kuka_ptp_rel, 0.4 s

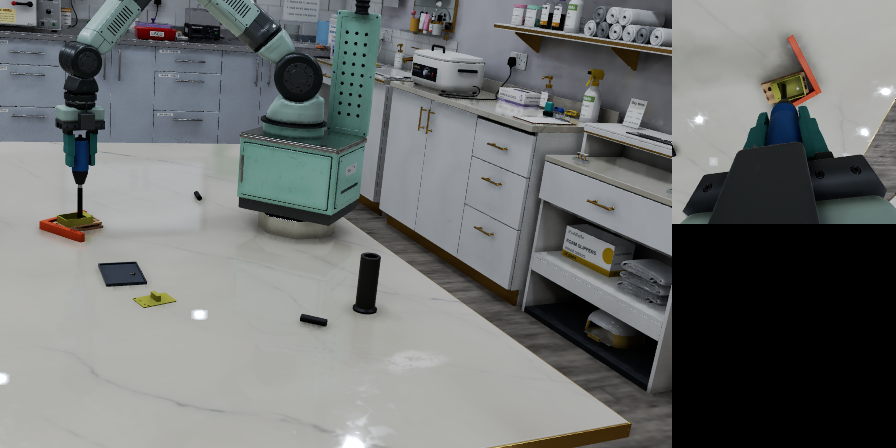R joints 64 45 23 100 -26 40 -87, 337 -401 164, 0 0 -100, 86 -51 0, 37. Camera 1778 732 598, -90 -32 -29, -36 93 10

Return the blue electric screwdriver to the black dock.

PTP_REL {A1 -0.32, A2 5.55, A3 1.45, A4 -11.56, A5 2.60, A6 13.19, A7 -3.94}
GRIP(0.3)
